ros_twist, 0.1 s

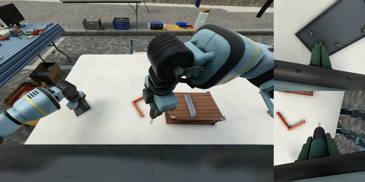R 323 -65 297, 0 -2 -100, -95 -31 0, 33. L 478 365 15, -1 0 -100, 99 -15 -1, 2. Base. Camera 153 0 614, 62 0 -78, 0 -100 0

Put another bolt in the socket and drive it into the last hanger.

right_twist: {linear: {x: 0.010, y: 0.039, z: 0.001}, angular: {x: 0.00, y: 0.00, z: 0.00}}
right_gripper: {position: 0.000}
left_twist: {linear: {x: -0.008, y: -0.001, z: 0.040}, angular: {x: 0.00, y: 0.00, z: 0.00}}
left_gripper: {position: 0.003}
cmd_vel: {linear: {x: 0.000, y: 0.000}, angular: {z: 0.00}}
